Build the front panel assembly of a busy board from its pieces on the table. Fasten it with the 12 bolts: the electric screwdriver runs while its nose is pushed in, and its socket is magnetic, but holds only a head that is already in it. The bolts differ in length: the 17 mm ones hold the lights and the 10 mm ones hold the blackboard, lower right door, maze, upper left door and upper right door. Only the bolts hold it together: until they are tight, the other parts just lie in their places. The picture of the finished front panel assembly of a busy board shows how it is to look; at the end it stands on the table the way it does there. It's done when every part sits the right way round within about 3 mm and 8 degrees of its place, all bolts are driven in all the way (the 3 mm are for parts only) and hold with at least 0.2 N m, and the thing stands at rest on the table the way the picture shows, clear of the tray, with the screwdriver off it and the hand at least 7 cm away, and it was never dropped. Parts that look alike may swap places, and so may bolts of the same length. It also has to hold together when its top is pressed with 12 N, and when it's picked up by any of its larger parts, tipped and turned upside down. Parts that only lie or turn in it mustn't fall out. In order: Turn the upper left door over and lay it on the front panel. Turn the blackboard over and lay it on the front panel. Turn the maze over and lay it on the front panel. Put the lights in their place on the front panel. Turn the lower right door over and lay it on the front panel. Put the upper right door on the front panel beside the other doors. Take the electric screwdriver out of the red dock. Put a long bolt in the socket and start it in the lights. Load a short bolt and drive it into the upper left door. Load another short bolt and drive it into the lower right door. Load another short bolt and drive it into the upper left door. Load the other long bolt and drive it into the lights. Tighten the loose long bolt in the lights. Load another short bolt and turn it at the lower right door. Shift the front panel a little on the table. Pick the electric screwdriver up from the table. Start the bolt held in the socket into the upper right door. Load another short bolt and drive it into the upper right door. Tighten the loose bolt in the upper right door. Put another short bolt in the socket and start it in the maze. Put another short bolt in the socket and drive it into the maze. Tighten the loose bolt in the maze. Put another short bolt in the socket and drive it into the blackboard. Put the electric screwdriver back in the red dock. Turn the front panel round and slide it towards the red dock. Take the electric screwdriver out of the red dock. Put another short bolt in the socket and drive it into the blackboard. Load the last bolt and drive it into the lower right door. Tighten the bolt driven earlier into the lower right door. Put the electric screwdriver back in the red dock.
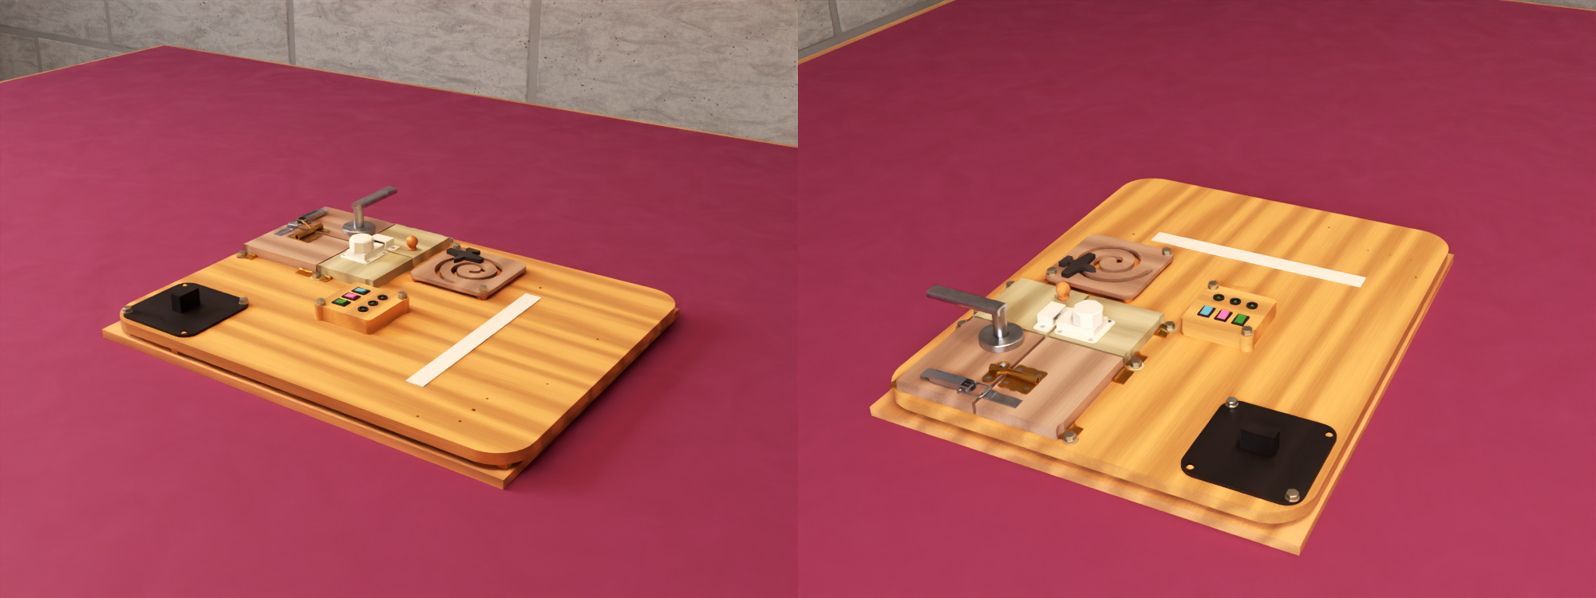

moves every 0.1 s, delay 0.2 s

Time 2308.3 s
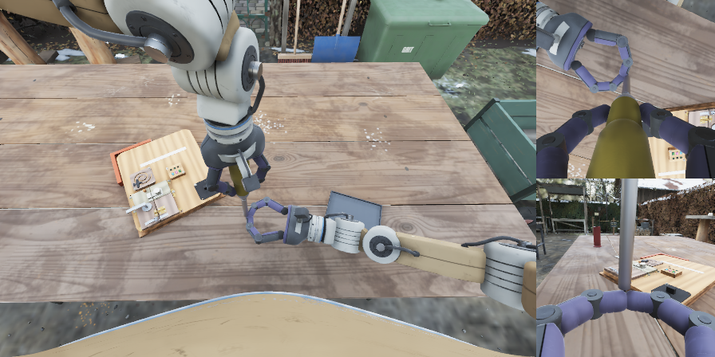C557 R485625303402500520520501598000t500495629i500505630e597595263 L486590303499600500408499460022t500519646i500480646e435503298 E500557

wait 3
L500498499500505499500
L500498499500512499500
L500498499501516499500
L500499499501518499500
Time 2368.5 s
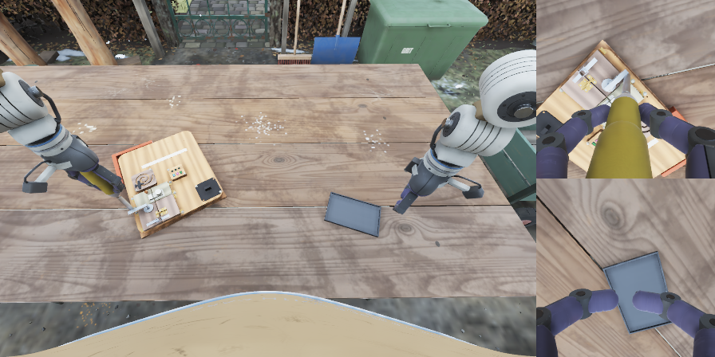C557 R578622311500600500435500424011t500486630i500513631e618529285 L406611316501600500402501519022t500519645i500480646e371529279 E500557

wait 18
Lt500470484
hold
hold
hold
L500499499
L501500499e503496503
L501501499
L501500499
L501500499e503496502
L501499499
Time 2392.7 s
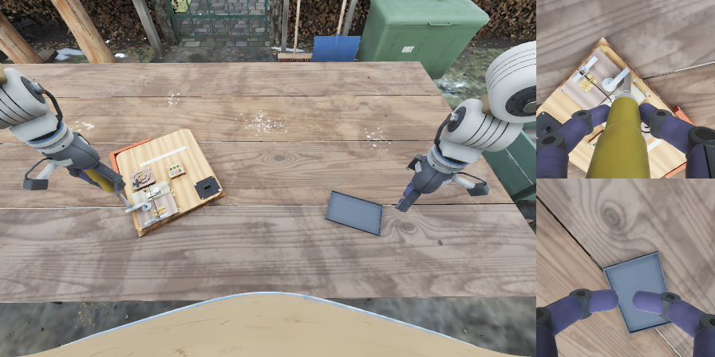C557 R578619311500600500435500424011t500486630i500513631e618527284 L407610317501600500403501523022t500519645i500480646e372524280 E500557

L501499498500519500500
L501498498500519500500
L501498498500519500500
L501499498500519500500
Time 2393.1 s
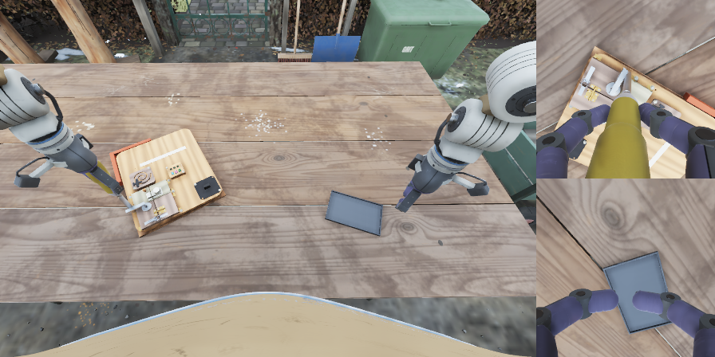C557 R578619311500600500435500424011t500486630i500513631e618527284 L407610317501600500413501549022t500519645i500480646e372524279 E500557

L500499498500519500500
L500499498500519500500
L501499497500519500500
L501499497500518500500
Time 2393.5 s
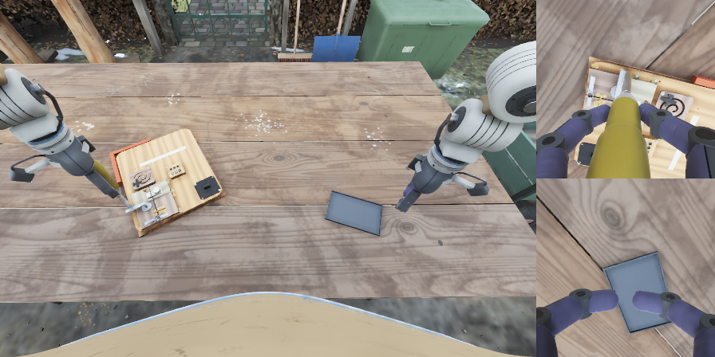C557 R578619311500600500435500424011t500486630i500513631e618527284 L408610317501600500431501572022t500519645i500480646e372524280 E500557

L500498498500519500500
L500498498500519500500
L500499498500519500500
L500499497500518500500
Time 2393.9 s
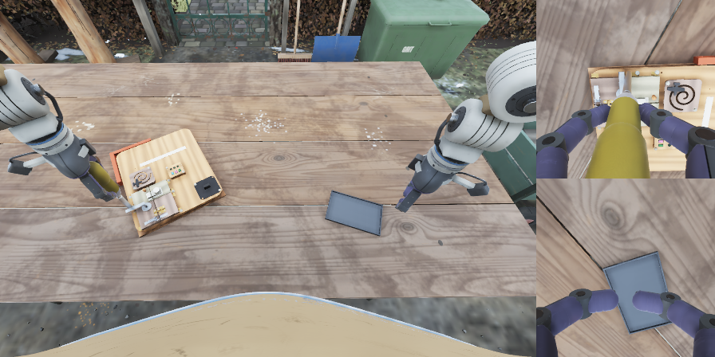C557 R578619311500600500435500424011t500486630i500513631e618527284 L408610316501600500454501589022t500519645i500480646e372523280 E500557

L500499498500512500500
hold
hold
hold
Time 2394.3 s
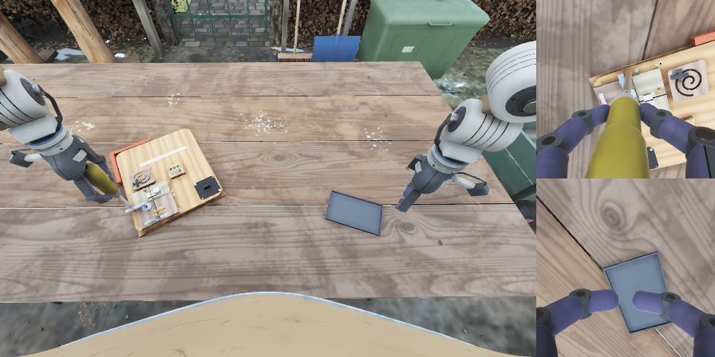C557 R578619311500600500435500424011t500486630i500513631e618527284 L408610316501600500477501597022t500519645i500480646e372523279 E500557

Le497524502
hold
L499498498
hold
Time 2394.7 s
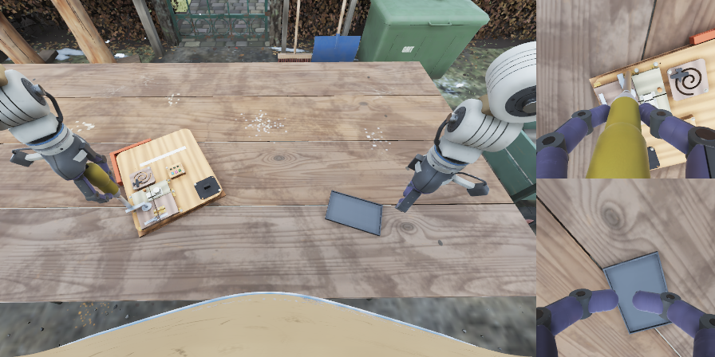C557 R578619311500600500435500424011t500486630i500513631e618528284 L408611316501600500477501597022t500519645i500480646e372528280 E500557

L501496499e502494501
L501494499
L500493499e502492501
L501493499
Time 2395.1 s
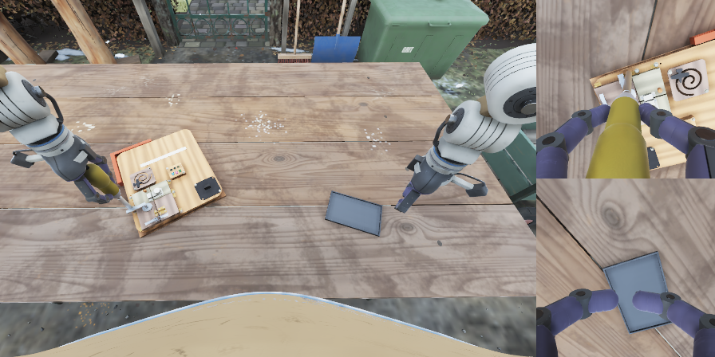C557 R578619311500600500435500424011t500486630i500513631e618527284 L408610316501600500477501597022t500519645i500480646e372528279 E500557

hold
hold
L500497499
hold
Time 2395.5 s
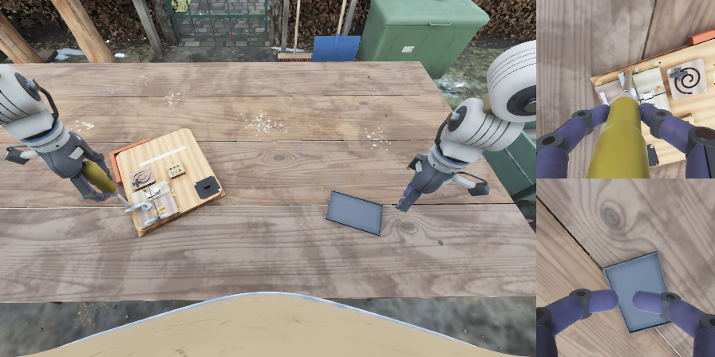C557 R578619311500600500435500424011t500486630i500513631e618527284 L408608316501600500477501597022t500519645i500480646e372526279 E500557

hold
hold
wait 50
L501496499e502494501
L501492499
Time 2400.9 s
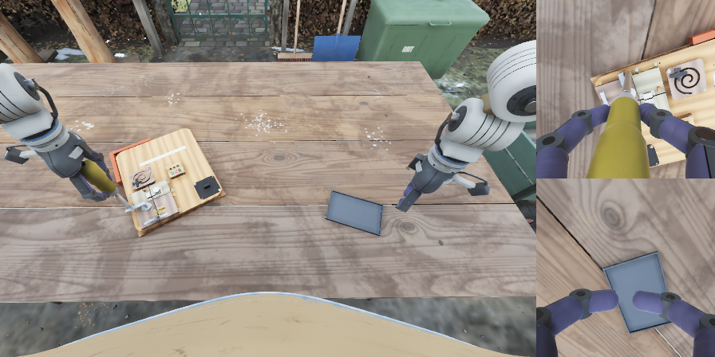C557 R578619311500600500435500424011t500486630i500513631e618527284 L408608316501600499477501597022t500519645i500480646e372526279 E500557

L502486499500499500500e503487501
L505481501500496500500e505482503
L513481506501489499500e511479508
L521483511501481499500e518478513
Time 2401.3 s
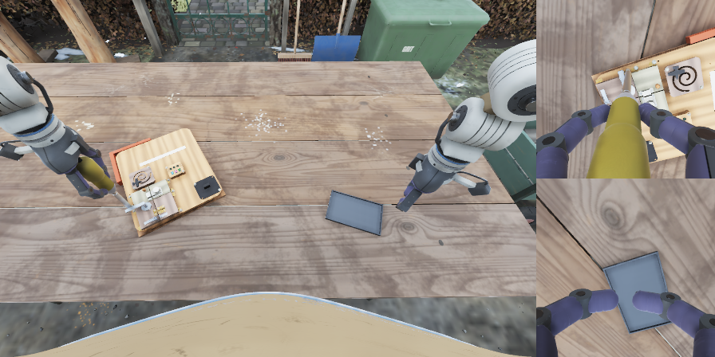C557 R578618311500600500435500424011t500486630i500513631e618527284 L408605316501600500476501597022t500519645i500480646e372522279 E500557

L532487517501472499500e527479519
L539493521501465499500
L542496523502462498500
L543498523502461497500
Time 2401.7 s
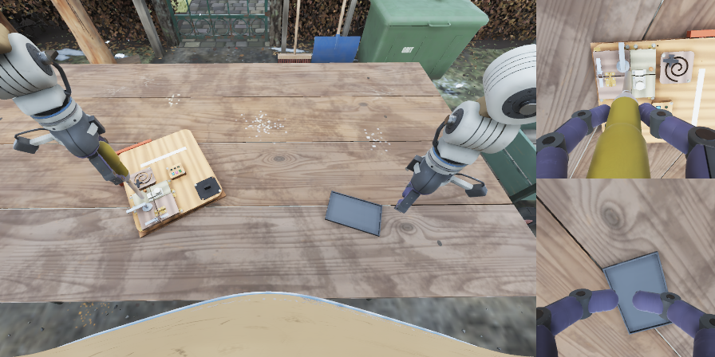C557 R578620311501600500435500424011t500486630i500513631e618528284 L419600322502600502445500584022t500519645i500480646e379514284 E500557

L540498522501463496500e535497522
L537499521501466496500
L529502516501473497500e528502514
L520508510501481498500
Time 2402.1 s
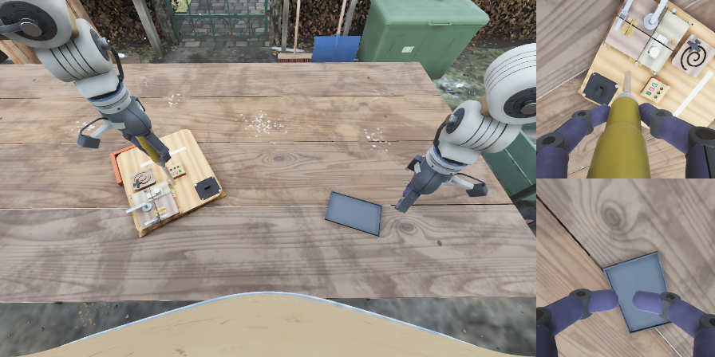C557 R578620311500600500435500424011t500486630i500513631e618528284 L436600332504600504409502542022t500519645i500480646e393514294 E500557

L509513505501490499500
L502515500
L499514499
L499510498
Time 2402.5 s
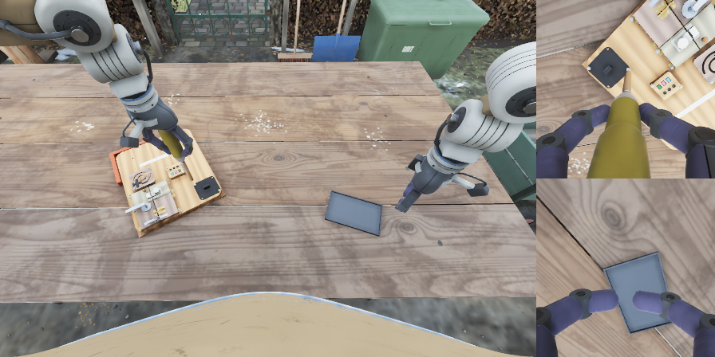C557 R578619311500600500435500424011t500486630i500513631e618527284 L444603336504600506402503520022t500519645i500480646e402516298 E500557

hold
hold
L499498499
hold
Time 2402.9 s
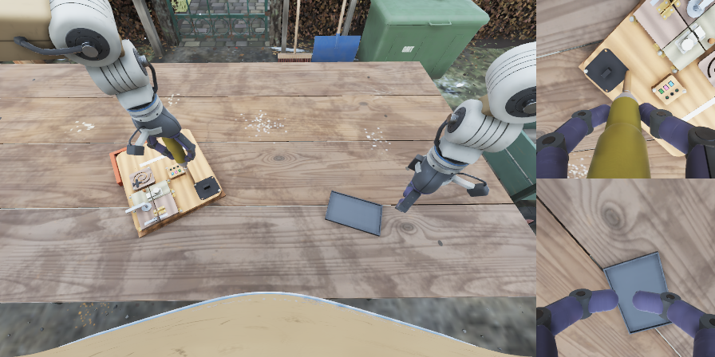C557 R578619311500600500435500424011t500486630i500513631e618528284 L444608336505600506402503519022t500519645i500480646e402519299 E500557

hold
hold
Li500545470
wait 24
L501500499
L501501499
L501501499
L500500499
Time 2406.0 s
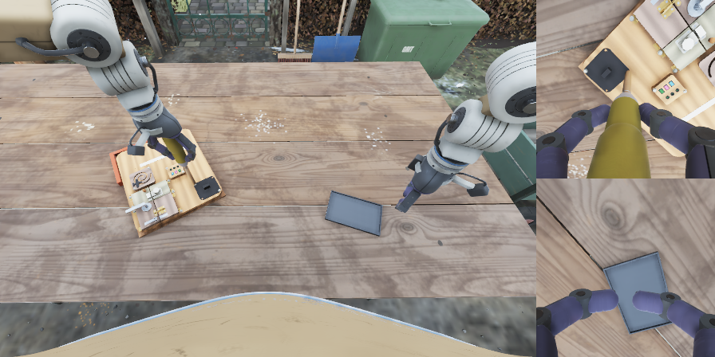C557 R578619311500600500435500424011t500486630i500513631e618528284 L444609336505600506402503519022t500519645i500480646e402519299 E500557

L500500499
hold
L500499499
L500499499
